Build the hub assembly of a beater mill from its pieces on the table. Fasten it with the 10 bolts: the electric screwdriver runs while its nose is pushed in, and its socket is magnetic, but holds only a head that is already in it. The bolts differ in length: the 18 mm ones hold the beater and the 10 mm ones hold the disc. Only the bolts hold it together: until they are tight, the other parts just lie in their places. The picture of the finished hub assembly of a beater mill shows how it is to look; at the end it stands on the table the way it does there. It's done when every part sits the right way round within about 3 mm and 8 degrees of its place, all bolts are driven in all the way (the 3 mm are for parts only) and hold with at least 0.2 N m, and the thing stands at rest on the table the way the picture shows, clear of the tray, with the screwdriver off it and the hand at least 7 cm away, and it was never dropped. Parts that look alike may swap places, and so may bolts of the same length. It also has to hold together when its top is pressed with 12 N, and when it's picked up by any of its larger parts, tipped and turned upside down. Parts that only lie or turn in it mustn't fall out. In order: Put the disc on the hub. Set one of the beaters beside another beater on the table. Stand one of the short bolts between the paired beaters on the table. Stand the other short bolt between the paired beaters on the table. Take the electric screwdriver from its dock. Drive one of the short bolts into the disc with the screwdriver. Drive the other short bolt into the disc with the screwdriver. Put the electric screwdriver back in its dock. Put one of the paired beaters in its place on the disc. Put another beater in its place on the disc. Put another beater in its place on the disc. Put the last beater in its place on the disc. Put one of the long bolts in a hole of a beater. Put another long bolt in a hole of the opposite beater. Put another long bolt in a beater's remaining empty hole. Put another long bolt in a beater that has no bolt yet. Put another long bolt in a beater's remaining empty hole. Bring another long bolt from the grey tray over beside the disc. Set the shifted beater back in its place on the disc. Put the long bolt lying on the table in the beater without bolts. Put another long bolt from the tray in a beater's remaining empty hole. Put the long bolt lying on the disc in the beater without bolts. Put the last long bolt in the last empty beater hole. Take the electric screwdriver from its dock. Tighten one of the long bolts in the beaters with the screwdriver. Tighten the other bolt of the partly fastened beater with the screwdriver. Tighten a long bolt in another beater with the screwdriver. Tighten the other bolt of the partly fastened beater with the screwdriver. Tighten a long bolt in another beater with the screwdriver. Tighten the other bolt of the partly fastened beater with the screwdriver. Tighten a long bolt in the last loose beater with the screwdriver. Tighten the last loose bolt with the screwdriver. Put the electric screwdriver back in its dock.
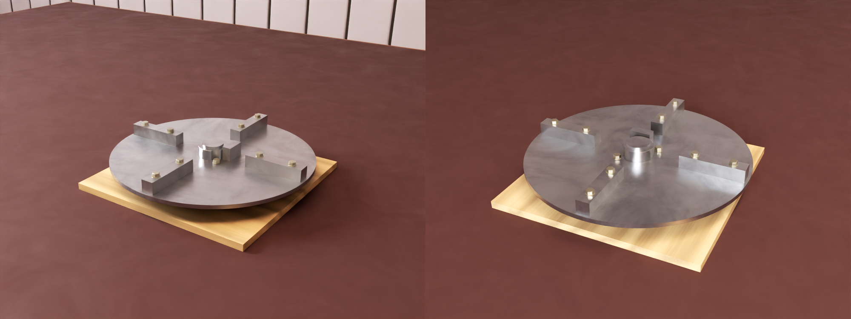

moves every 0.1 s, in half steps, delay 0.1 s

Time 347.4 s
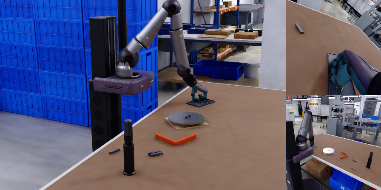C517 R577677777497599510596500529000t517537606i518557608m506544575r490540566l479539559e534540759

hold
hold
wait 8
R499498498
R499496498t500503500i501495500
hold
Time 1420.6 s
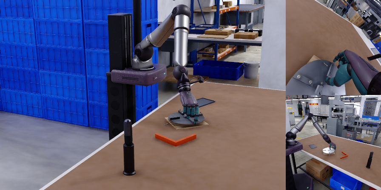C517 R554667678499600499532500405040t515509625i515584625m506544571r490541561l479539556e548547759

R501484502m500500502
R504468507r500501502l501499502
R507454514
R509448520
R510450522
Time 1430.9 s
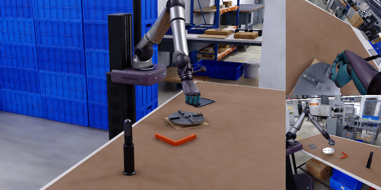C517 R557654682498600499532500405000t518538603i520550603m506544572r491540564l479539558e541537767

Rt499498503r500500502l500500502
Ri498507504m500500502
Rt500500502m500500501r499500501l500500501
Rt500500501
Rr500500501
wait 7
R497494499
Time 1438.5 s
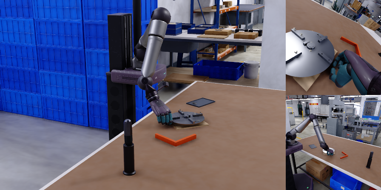C517 R524677683515598509553500415000t518537607i518557608m506544575r490540566l479539560e520550737

hold
hold
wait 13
R499498503
R498496501t500504500i501495500
hold
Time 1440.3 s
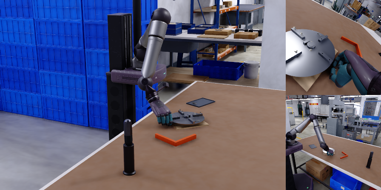C517 R524677684515598509553500415000t517537606i518557608m506544575r490540566l479539560e520550737

R498496501t500504500i501495500
Rt500500499i500499499
Rt500501499i500499499m500500498r500500498l500500499
R501496502i500498499m500500497l500500498
R501494502r500500497
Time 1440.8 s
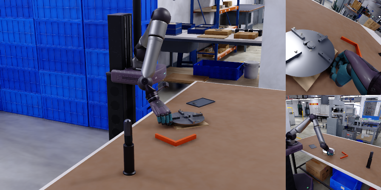C517 R524677684515599509553500415000t517540606i519553608m506544573r490540565l479539559e520550737

R499492503m500500498
R499490503l500501499
R498484501
R498480501
R498474501
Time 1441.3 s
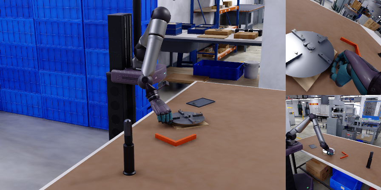C517 R524675683515599509553500415000t517540606i519552608m507544571r490540563l478540557e520549738

R499474503
R499480503
hold
R498496501
hold
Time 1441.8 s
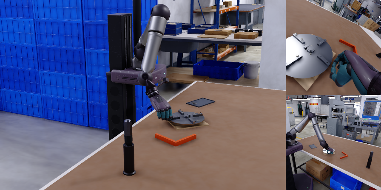C517 R524671684515598509553500415000t517540606i519552608m507544571r490540563l478540557e519545741

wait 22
R498490501
R498480501
R494462499497496499500
R489446495497490499500
R483442490494482499500
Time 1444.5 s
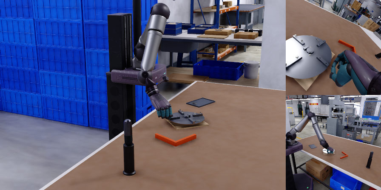C517 R524668683515599509553500415000t517540606i519552608m507544571r490540563l478540557e519544743

R477446484494474499500
R473460482494468499500
R469476480496466498500
R471494481497466499500
R472508480500464500500
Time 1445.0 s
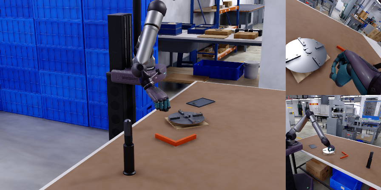C517 R519658680514599508569496427000t517540606i519552608m507544571r490540563l478540557e514541744

R473522482504464502500
R474534483504466502500
R478542486504470502500
R483546490504476502500
R488542493504484502500
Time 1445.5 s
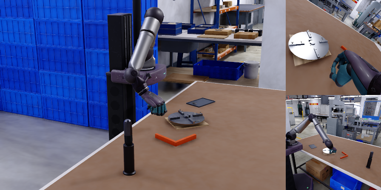C517 R514663676510599513585498448000t517540606i519552608m507544571r490540563l478540557e510550735

R493536497503490501500
R496530498e502528482
R497524499500498500500
R500518500
R500512500
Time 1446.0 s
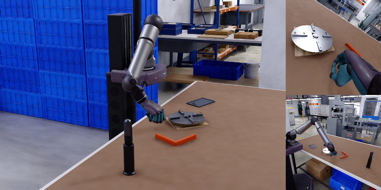C517 R512671674508598516589500455000t517540606i519552608m507544571r490540563l478540557e510558729

hold
hold
hold
Ri500498499
hold
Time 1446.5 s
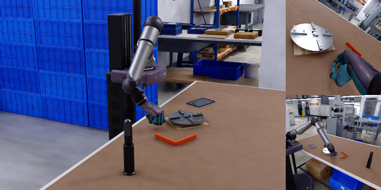C517 R512673674508598515589500455000t517540606i519552608m507544571r490540563l478540557e510559728

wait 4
R499500503
R499506503
R499514503
R499516503
R498516504
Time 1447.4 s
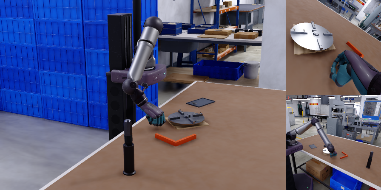C517 R512675674508598516589500455000t517539606i519552608m507544571r490540563l478540557e510560728

R498510501
R498508501
hold
hold
hold
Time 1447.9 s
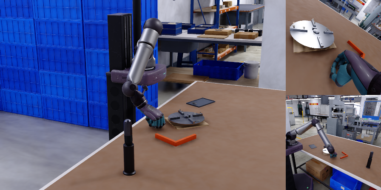C517 R512677674508598515589500455000t517539606i519552608m507544571r490540563l478540557e509561726

hold
hold
hold
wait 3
Rt500501500i500499499
Rt500501500i500499500
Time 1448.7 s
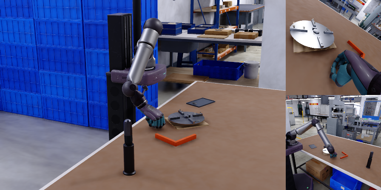C517 R512677674508598515589500455000t517539606i519552608m507544571r490540563l478540557e509562726

Rt500498500i500502500
Rt500496500i500503500
hold
Rt500499500i499504500m500500501r500500501l500500501
R499498503
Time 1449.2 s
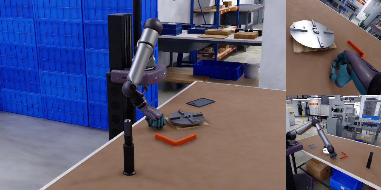C517 R512677674508598516589500455000t517536606i519555608m507544571r490540563l478540557e509562726

hold
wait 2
R499496503m500500501r500500501l500499501
R499492503m500500502r500500502
R499486503
R501480502l501500501
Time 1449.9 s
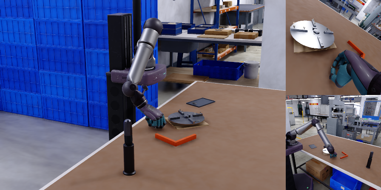C517 R512677674508598515589500455000t517537606i518558608m507544573r490540565l478539559e509561727

R496480501
R485484496
R478490496i500499500
hold
hold
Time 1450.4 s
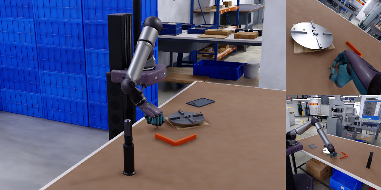C517 R510674673508599515589500455000t517537606i518558608m507544574r490540566l479539559e508560727

hold
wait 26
R500494500
R502486499498504501500
R502476496498510501500
R506470491497520502500
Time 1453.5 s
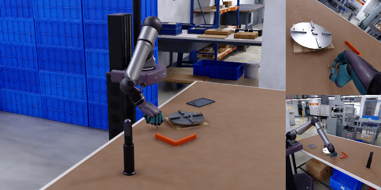C517 R509672673508599515589500454000t517537606i518557608m507544574r490540566l479539559e508559728

R506468484497530502500
R507472478498538504500
R507478478498542504500e524476522
R507480478497544502500
R508482480497544499500
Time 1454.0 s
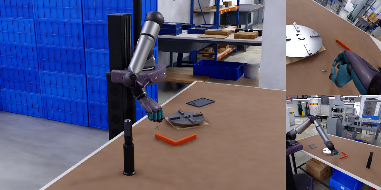C517 R511667669509599511574501433000t517537606i518557608m507544574r490540566l479539559e511553732

R505484479497544499500
R505488479497544499500
R505490482499542498500
R503492483499542498500
R503492486499544498500
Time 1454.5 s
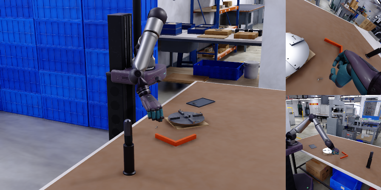C517 R512664663513599506548500412000t517537606i518557608m507544574r490540566l479539559e515549736

R503492486498544497500
R502494489499544496500e523494513
R499496488499544496500
R501496490501544494500
R499494491501544494500
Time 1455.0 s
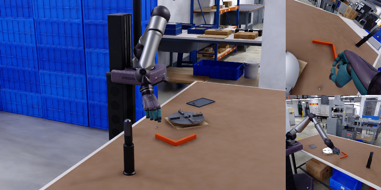C517 R513663660517599501515498401000t517537606i518557608m507544574r490540566l479539559e519547739

R500494493501542494500
R498494494499542496500
R499496496501542494500
R498498497501544494500
R498498497501544494500
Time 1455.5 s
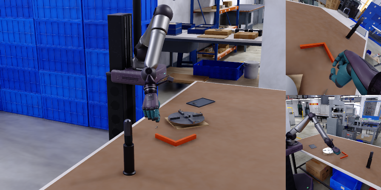C517 R513662658521598496482499402000t517537606i518557608m507544574r490540566l479539559e523546742

R498498501501544494500
R498498501503544493500
R496498505503544493500
R495496503501544494500
R497500507502542496500
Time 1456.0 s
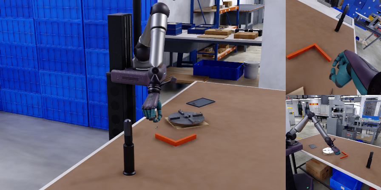C517 R513662657523597489450503414000t517537606i518557608m507544574r490540566l479539559e518544743

R498500508504542495500
R497500509504542495500
R496500512504544495500
R498500516504544495500
R498502516505544497500
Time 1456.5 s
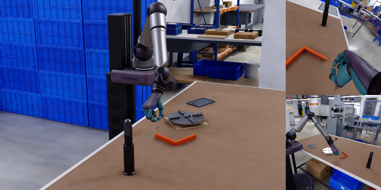C517 R512662659523596484424507435000t517537606i518557608m507544574r490540566l479539559e515543742

R499502517505544497500
R499502517506544498500
R499504520506544498500e518510495
R500504522507542500500
R500504522506542501500
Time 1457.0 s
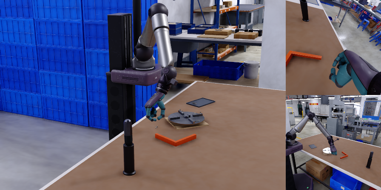C517 R512663662518596480407510465000t517537606i518557608m507544574r490540566l479539559e516544741

R503504522506542501500
R502504525507544503500
R503506527509544503500
R505508528509542503500
R506510530509542506500
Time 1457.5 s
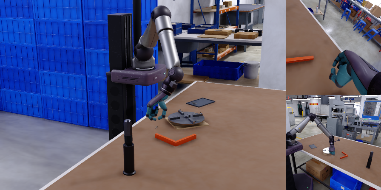C517 R512665667510598481401510498000t517537606i518557608m507544574r490540566l479539559e520547740

R504514531509542506500
R505514533510540508500e504530478
R504516531510536508500e493532471
R506518527510532508500e486534468
R504522521509526506500
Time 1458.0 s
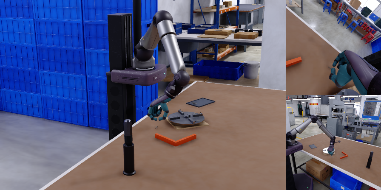C517 R513668674500599486404504528000t517537606i518557608m507544574r490540566l479539559e522553735

R504524517506518506500
R502522511504510502500
R502516506
R499510503500502500500
hold
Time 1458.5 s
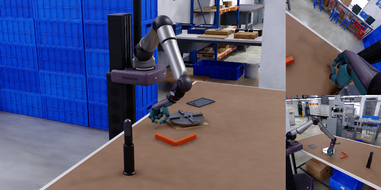C517 R514673677496599490408500539000t517537606i518557608m507544574r490540566l479539559e521559731

hold
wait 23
R498500501e492504496
R494504499500504500500
R491508497500508500500e480514485
R488512496500510500500
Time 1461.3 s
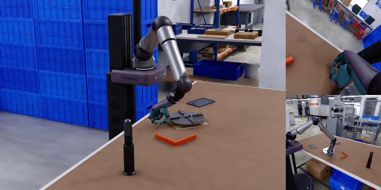C517 R514674676495599490408499539000t517537606i518557608m507544574r490540566l479539559e520560730

R488514496500510500500e479518483
R490514499
R496510501500504500500
R498506501
R499504503
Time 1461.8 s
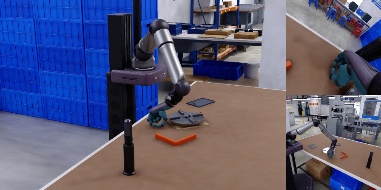C517 R512677676494599491411499545000t517537606i518557608m507544574r490540566l479539559e517563727

R499502503
hold
hold
hold
hold
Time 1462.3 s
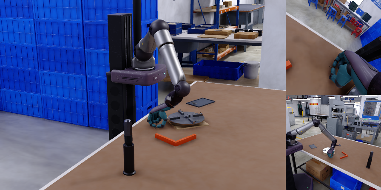C517 R512677676494599491411499545000t517537606i518557608m507544574r490540566l479539559e517564727

hold
hold
hold
Ri500500499
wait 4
Ri500500501
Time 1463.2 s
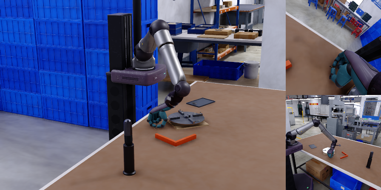C517 R512677676495599491411499545000t517537606i519557607m507544574r490540566l479539559e517564727

hold
hold
R501496502t500504500i500495500
hold
Rt500504500i501495499
R498498501t500504500
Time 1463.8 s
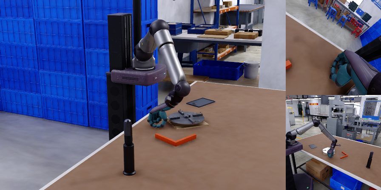C517 R512677676494599491411499545000t517539606i519554608m507544574r490540566l479539559e517563727

Rt500500499
Rm500500499r500500498l500500499
Rm500500498l500500498
Ri500499499m500500497r500500498
Rr500501498
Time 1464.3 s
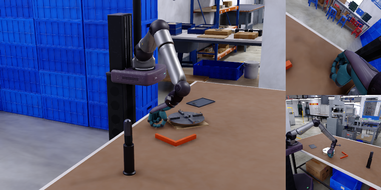C517 R512677675495599491411499545000t517539606i519552608m507544573r490540564l479539558e517563727

R499496503t501501500l500500499
R499494503
R498490501
R498488501
R498484501
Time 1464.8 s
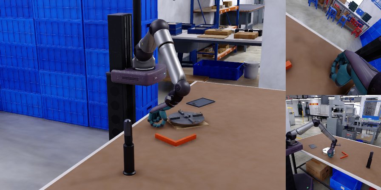C517 R512676676494599491411499545000t518539606i519553608m507544571r490541563l479539557e517563727

R499478503
R499472503
R499472503
R499480503
hold
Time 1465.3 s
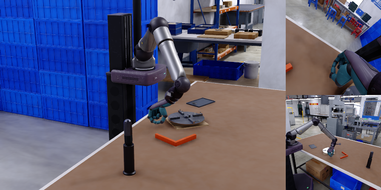C517 R512672676495599491411499545000t518540606i519553608m507544571r490541563l479539557e516560729

hold
hold
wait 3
Rt499501499
hold
hold
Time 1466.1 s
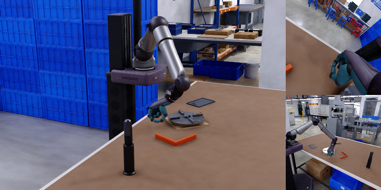C517 R512671676495599491411499545000t518540606i519553608m507544571r490541563l479539557e516559729

hold
Rt500501500
hold
hold
hold
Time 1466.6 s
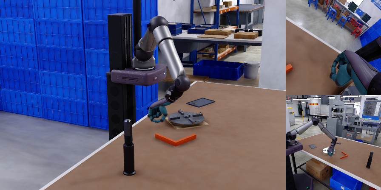C517 R512671676495599491411499545000t517540606i519553608m507544571r490541563l479539557e516559729

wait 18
Ri500499500
hold
Rt501501499
hold
hold
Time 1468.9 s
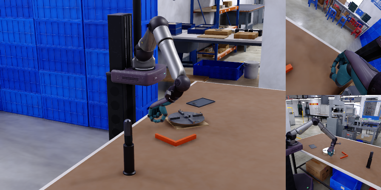C517 R512671676495599491411499545000t517540606i519553608m507544571r490541563l479539557e516559729

hold
hold
hold
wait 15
Rt500501500
hold
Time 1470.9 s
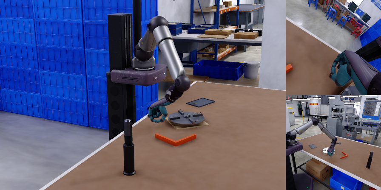C517 R512671676495599491411499545000t518539606i519553608m507544571r490541563l479539557e516559729

hold
Ri500499499
hold
hold
hold
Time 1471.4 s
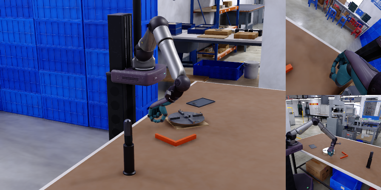C517 R512671676495599491411499545000t518539606i519553608m507544571r490541563l479539557e516559729

hold
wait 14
Rt499501499
hold
hold
hold
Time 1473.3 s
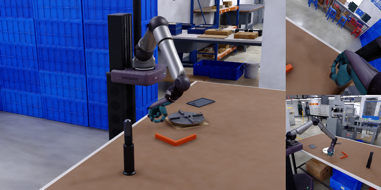C517 R512671676495599491411499545000t517540606i519553608m507544571r490541563l479539557e516559729

hold
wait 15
Rt501501500
hold
hold
hold
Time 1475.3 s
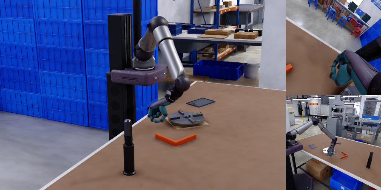C517 R512671676495599491411499545000t518539606i519553608m507544571r490541563l479539557e516559729

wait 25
Rt500502499
hold
hold
Rt500501499
hold
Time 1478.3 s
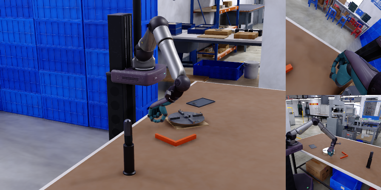C517 R512671676495599491411499545000t518540606i519553608m507544571r490541563l479539557e516559729

hold
hold
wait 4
R499496503
R501490502497498499500
R503482505494496502500
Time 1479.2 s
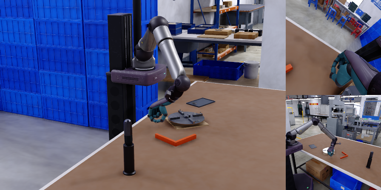C517 R512671676495599491411499545000t518540606i519553608m507544571r490541563l479539557e516559729

R506476508486490504500
R505474511478484507500
R505476511472478509500
R506480513470474508500
R506482513467470508500
